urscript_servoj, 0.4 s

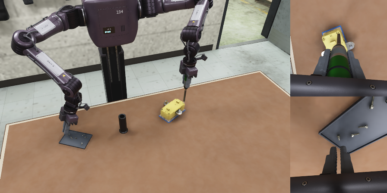R joints 91 50 -129 99 -64 -27 -150, 449 -369 801, 15 -39 -91, 93 36 0, 7. L joints 116 58 -124 106 -73 10 45, 462 303 961, 0 -3 -100, 100 0 0, 29. Torso joints 752. Base. Camera 1359 -214 1736, -72 23 -65, 31 95 -1
servoj([1.5821, 0.8680, -2.2512, 1.7330, -1.1151, -0.4794, -2.6131]) # right
rq_move(240) # right
servoj([2.0206, 1.0188, -2.1726, 1.8479, -1.2743, 0.1774, 0.7880]) # left
rq_move(187) # left
set_torso([0.752])
set_base([0.000, 0.000, 0.0000])

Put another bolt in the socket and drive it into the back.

rq_move(236) # right
servoj([2.0045, 1.0236, -2.1769, 1.8489, -1.2606, 0.1627, 0.7855]) # left
rq_move(255) # left
set_base([0.000, 0.000, -0.0004])
